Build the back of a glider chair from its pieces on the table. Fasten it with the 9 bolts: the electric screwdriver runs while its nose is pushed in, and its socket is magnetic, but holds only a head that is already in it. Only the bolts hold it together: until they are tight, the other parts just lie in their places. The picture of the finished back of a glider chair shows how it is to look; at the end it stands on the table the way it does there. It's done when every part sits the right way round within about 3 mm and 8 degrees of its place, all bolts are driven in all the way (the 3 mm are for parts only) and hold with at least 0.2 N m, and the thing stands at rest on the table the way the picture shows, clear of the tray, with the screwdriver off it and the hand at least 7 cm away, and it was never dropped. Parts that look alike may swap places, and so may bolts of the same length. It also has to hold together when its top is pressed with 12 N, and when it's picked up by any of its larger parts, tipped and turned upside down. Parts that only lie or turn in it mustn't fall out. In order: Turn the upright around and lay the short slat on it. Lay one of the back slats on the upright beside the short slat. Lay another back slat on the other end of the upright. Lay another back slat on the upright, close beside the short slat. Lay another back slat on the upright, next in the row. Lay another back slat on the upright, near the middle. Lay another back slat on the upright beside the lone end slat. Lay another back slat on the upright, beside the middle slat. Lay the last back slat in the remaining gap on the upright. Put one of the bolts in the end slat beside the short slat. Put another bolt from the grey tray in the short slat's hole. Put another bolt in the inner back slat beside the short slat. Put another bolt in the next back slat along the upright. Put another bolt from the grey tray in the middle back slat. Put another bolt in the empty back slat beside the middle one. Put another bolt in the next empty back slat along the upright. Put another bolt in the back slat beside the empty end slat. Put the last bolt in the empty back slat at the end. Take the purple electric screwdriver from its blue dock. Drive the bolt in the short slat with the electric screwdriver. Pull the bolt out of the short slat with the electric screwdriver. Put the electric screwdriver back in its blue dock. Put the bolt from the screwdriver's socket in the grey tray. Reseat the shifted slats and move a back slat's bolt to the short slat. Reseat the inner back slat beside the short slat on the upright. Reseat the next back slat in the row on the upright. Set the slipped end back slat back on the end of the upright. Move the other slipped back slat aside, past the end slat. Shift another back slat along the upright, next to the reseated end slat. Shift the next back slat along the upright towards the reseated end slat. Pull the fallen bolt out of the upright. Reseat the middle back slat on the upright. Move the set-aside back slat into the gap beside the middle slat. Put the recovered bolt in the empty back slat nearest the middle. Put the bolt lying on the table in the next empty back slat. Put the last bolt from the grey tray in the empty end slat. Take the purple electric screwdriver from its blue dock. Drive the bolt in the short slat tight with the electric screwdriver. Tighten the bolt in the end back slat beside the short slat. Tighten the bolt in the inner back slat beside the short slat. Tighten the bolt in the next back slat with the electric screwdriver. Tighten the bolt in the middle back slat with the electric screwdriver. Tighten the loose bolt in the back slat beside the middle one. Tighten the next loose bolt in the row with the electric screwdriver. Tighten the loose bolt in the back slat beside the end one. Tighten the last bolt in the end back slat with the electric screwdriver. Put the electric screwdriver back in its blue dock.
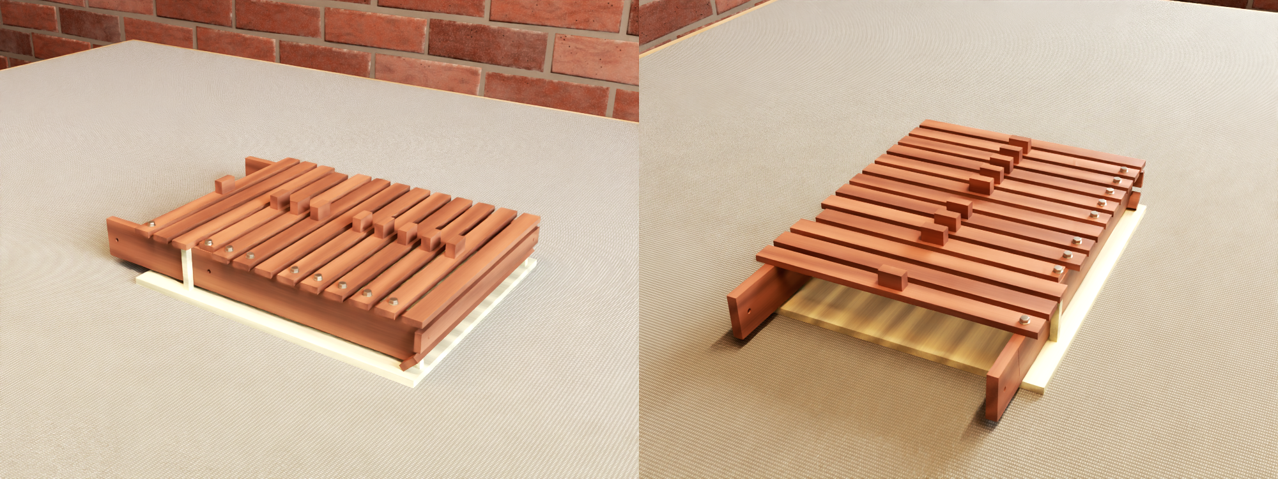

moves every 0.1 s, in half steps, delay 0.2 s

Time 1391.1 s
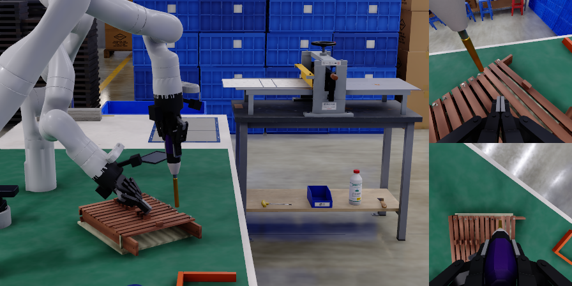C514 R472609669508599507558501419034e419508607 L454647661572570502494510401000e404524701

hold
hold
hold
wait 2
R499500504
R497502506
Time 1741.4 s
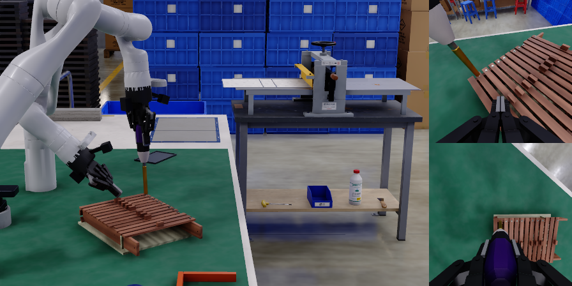C514 R448613710508600498558494419034e417517641 L429647695572570502494510401000e392515704

hold
hold
hold
hold
hold
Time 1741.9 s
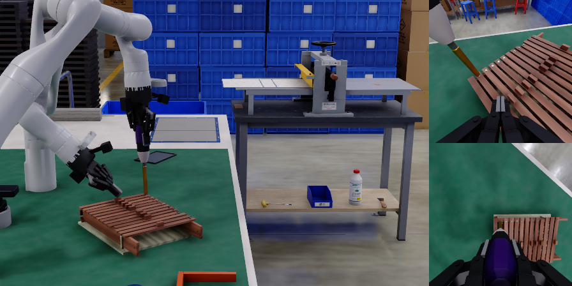C514 R448613710508600498558494419034e417517641 L429647695572570502494510401000e392515704

hold
hold
L498510502
hold
hold
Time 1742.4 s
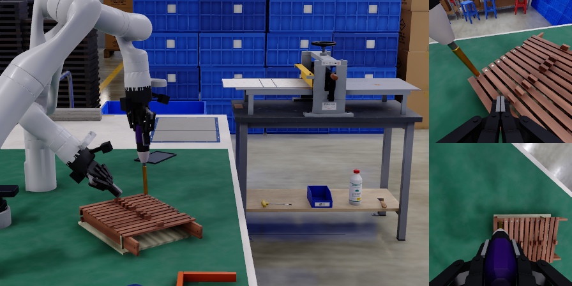C514 R448613710508600498558494419034e417517641 L429647695572570502494510401000e392515704

hold
hold
hold
hold
hold
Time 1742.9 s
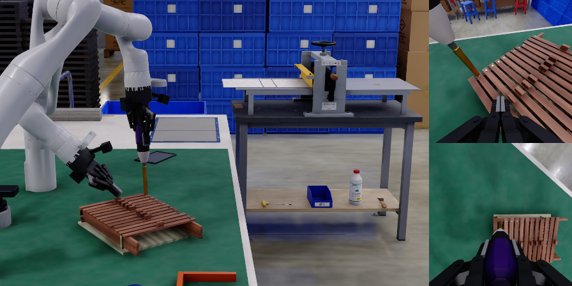C514 R448613710508600498558494419034e417517641 L429647695572569502494510401000e392516704

hold
hold
hold
hold
hold
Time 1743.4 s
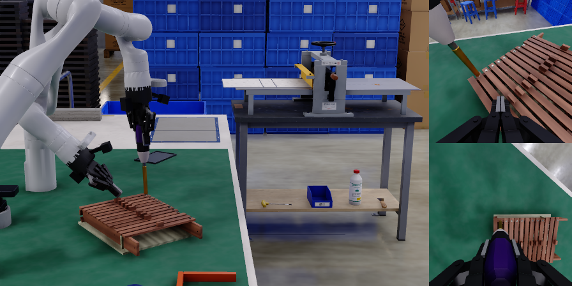C514 R448613710508600498558494419034e417517641 L429647695572569502494510401000e392516704

hold
hold
hold
hold
hold
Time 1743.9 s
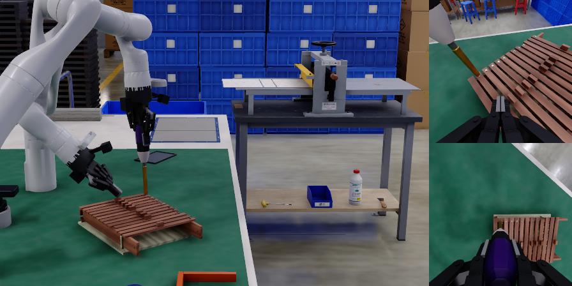C514 R448613710508600498558494419034e417517641 L429647695572569502494510401000e392516704

R500506498
R500508498
hold
R502508500
R502510500
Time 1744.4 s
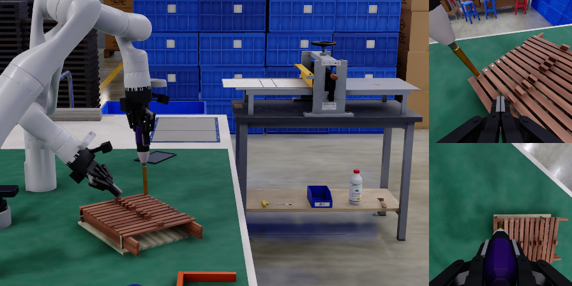C514 R448613710508600498558494419034e417517641 L429647695572569502494510401000e392516704

R500510500
hold
R500510498
hold
R500510498
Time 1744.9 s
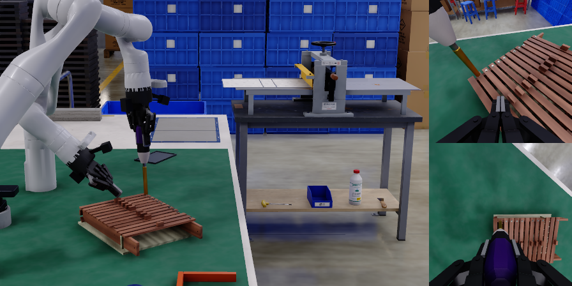C514 R448613710508600498558494419034e417517641 L429647695572569502494510401000e392516704

R498510500
hold
hold
hold
hold
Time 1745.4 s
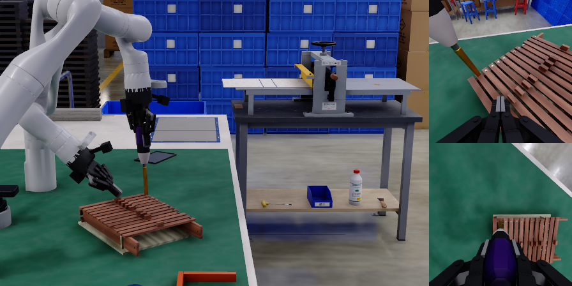C514 R448614710508600497558493419034e417517641 L430647695572569502494510401000e392516704

hold
hold
hold
hold
hold
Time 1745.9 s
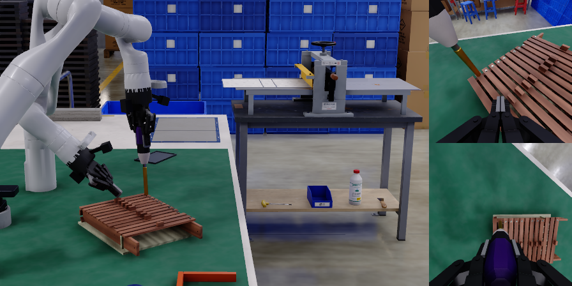C514 R448614710508600497558493419034e417517641 L430647695572569502494510401000e392516704

hold
hold
hold
hold
hold
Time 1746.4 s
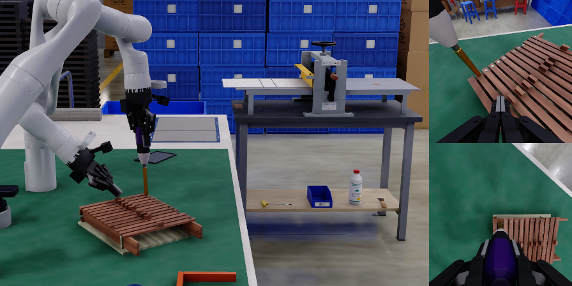C514 R448614710508600497558493419034e417517641 L430647695572569502494510401000e392516704

hold
hold
hold
hold
hold
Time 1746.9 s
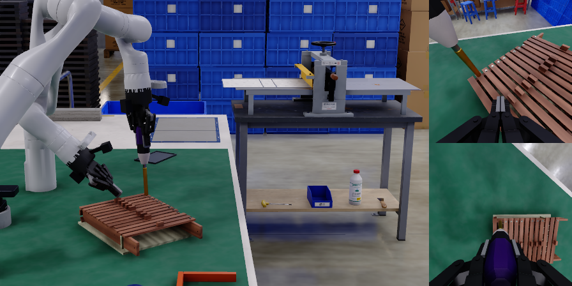C514 R448614710508600498558493419034e417517641 L430647695572569502494510401000e392516704

hold
hold
hold
hold
hold
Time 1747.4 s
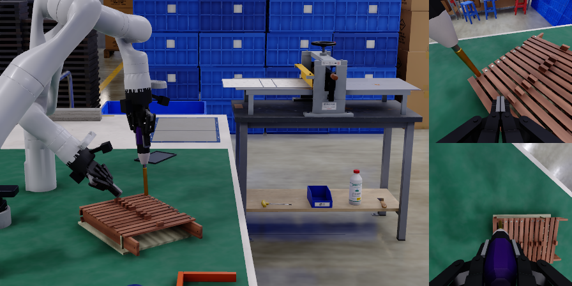C514 R448614710508600498558493419034e417517641 L430647695572569502494510401000e392516704

hold
hold
hold
hold
hold
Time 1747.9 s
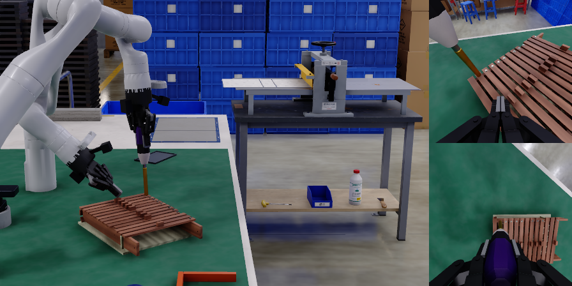C514 R448614710508600498558493419034e417517641 L430647695572569502494510401000e392516704

hold
hold
hold
hold
hold
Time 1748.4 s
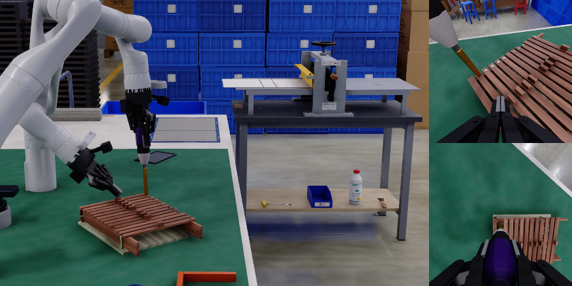C514 R448614710508600498558493419034e417517641 L430647695572569502494510401000e392516704

hold
hold
hold
hold
hold
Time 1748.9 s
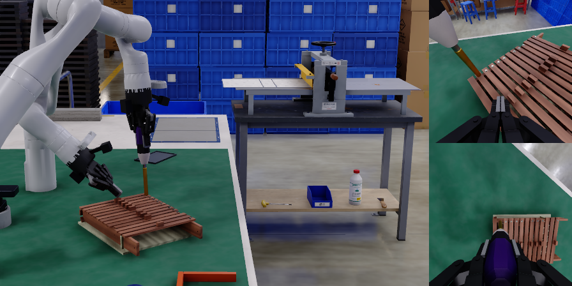C514 R448614710508600498558493419034e417517641 L430647695572569502494510401000e392516704

hold
hold
hold
hold
hold
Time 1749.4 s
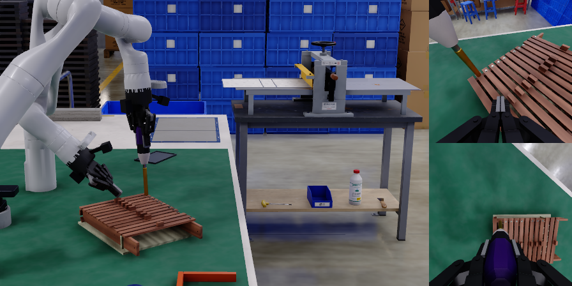C514 R448614710508600498558493419034e417517641 L430647695572569502494510401000e392516704

hold
hold
hold
hold
hold
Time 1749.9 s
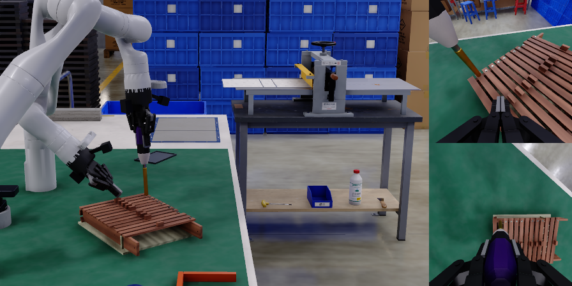C514 R448614710508600498558493419034e417517641 L430647695572569502494510401000e392516704

hold
hold
hold
hold
hold
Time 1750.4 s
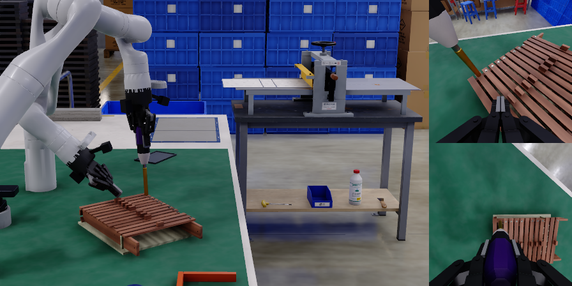C514 R448614710508600498558493419034e417517641 L430647695572569502494510401000e392516704

hold
hold
hold
hold
hold
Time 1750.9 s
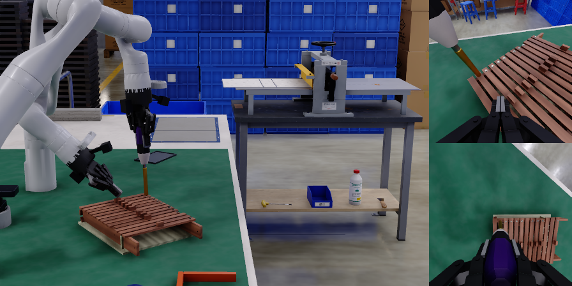C514 R448614710508600498558493419034e417517641 L430647695572569502494510401000e392516704

hold
hold
hold
hold
hold
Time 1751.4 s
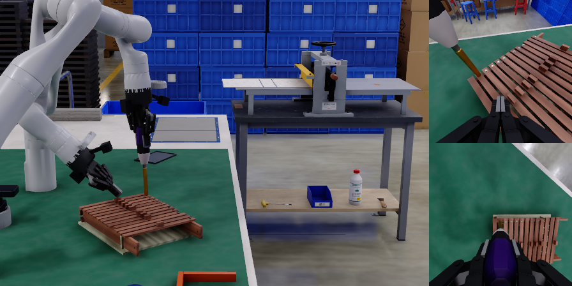C514 R448614710508600498558493419034e417517641 L430647695572569502494510401000e392516704

hold
hold
R500506500 L498508502
R502506498503500504500 L498504502
R502508498 L498502502
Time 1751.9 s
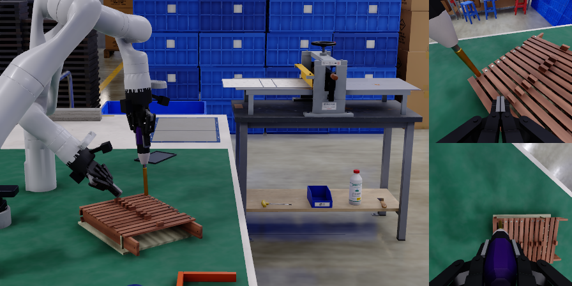C514 R448614710508600498558493419034e417517641 L430647695572569502494510401000e392516704

R502508498503500504500
R502508498503500504500
R503508495505500503500
R503508495505500503500
R503508495
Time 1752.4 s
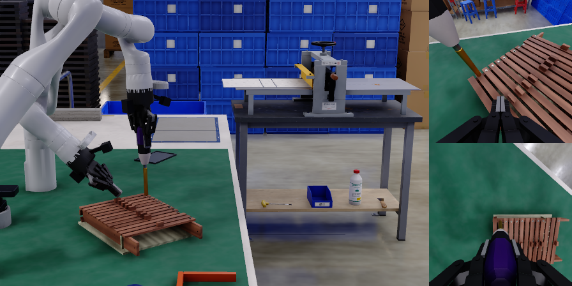C514 R449614709506600499558495419034e418517640 L429647695572570502493510401000e392515704

R504508497503500504500
R506508497
R503508495502500502500
R503510495502500502500
R503508495502500502500
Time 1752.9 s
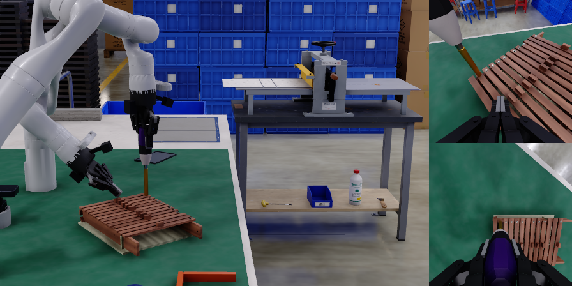C514 R450614708503600502559499419034e420517637 L429647695571570502493510401000e392515704

hold
R500508498
hold
R500510498
hold
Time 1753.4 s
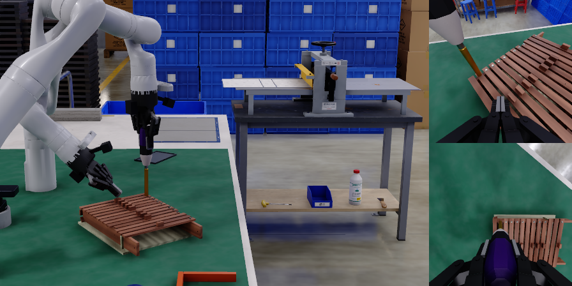C514 R450614707502600503559501419034e421517636 L429647695571570502493510401000e392515704

hold
R500510500
hold
hold
R502510498
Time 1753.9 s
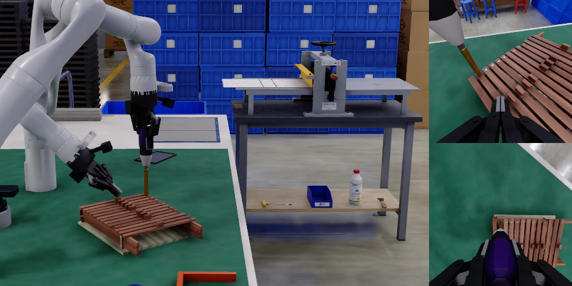C514 R450615707502600503559501419034e421517636 L429647695571570502494510401000e392515704

hold
hold
hold
hold
hold
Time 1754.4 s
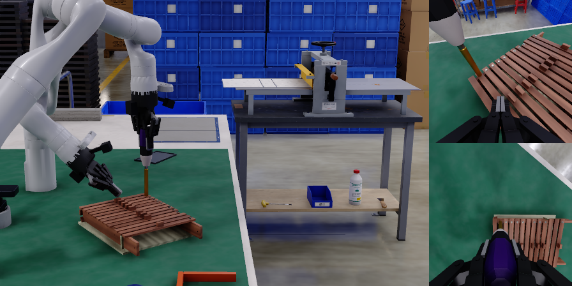C514 R450615707502600503559501419034e421517636 L429647695571570502494510401000e392515704

hold
hold
hold
hold
hold
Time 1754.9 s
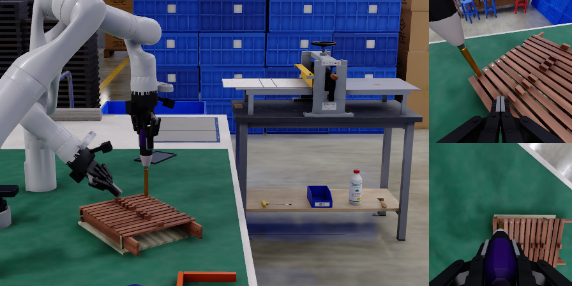C514 R450615707502600503559501419034e421517636 L429647695571570502494510401000e392515704

hold
hold
hold
hold
hold
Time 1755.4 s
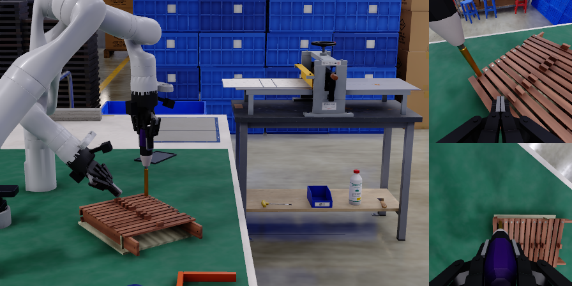C514 R450615707502600503559501419034e421517636 L429647695571570502494510401000e392515704

hold
hold
hold
hold
hold
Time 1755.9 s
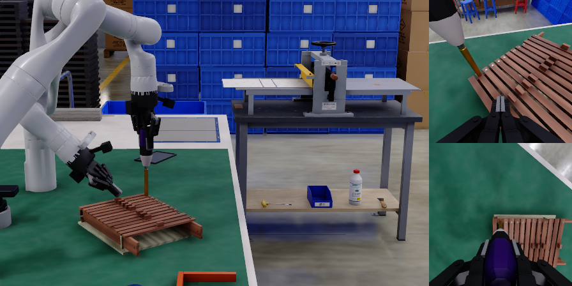C514 R450615707502600503559501419034e421517636 L429647695571570502494510401000e392515704

hold
hold
hold
hold
hold
